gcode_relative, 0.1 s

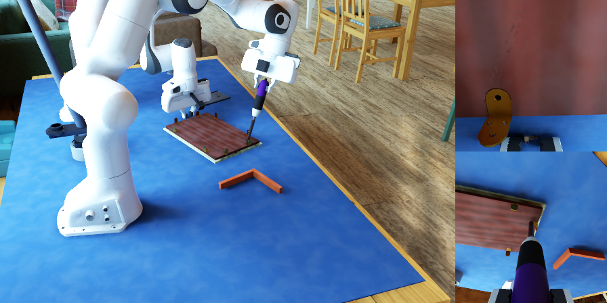R 592 -87 195, -38 -21 -90, 54 -84 -3, 31. L 385 178 13, 1 0 -100, -95 -32 -1, 15. Camera 61 -1442 758, 25 84 -49, 96 -29 -2

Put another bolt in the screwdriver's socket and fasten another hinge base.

T1 G91 G1 X2.6 Y1.8 Z-0.8 A-0.4 B1.0 C0.0 S0.4
T2 G91 G1 X0.0 Y0.0 Z0.0 A0.0 B0.0 C0.0 S25.5
